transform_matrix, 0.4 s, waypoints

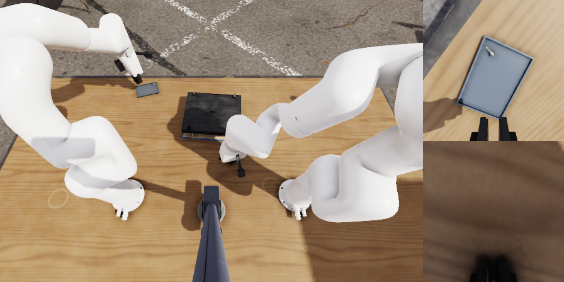R 207 -83 25, 0 0 -100, -26 96 0, 10. L 589 354 100, 0 0 -100, -76 -65 1, 10. Head 0 63. Camera -97 0 788, 45 0 -89, 0 -100 0
right matrix: -0.964 -0.265 0.003 0.207 -0.265 0.964 0.002 -0.083 -0.003 0.001 -1.000 0.025; gripper: 0.010
left matrix: 0.650 -0.760 -0.004 0.589 -0.760 -0.650 -0.004 0.354 0.001 0.005 -1.000 0.100; gripper: 0.010
head: -0.001 1.100

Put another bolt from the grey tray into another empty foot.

right matrix: -0.964 -0.265 0.003 0.207 -0.265 0.964 0.002 -0.083 -0.003 0.001 -1.000 0.024; gripper: 0.000
head: -0.003 1.100
